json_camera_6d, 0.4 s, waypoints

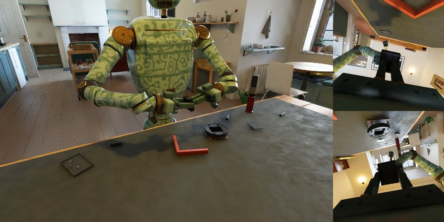R 86 -33 792, 89 -2 46, -43 -37 82, 46. L 101 -36 799, -87 40 -28, 43 36 -83, 14. Base. Camera 1252, -1 -91 -41
{"right": {"position": [0.086, -0.033, 0.792], "rotation": [-0.149, 0.928, 0.342, -0.431, -0.372, 0.822], "gripper": 0.046}, "left": {"position": [0.101, -0.036, 0.799], "rotation": [0.230, 0.842, 0.488, 0.430, 0.362, -0.827], "gripper": 0.014}, "base": [0.000, 0.000, 0.000]}

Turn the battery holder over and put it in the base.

{"right": {"position": [0.086, -0.034, 0.792], "rotation": [-0.148, 0.928, 0.343, -0.432, -0.373, 0.821], "gripper": 0.062}, "left": {"position": [0.102, -0.036, 0.798], "rotation": [0.231, 0.842, 0.488, 0.432, 0.361, -0.827], "gripper": 0.000}, "base": [0.000, 0.000, 0.000]}
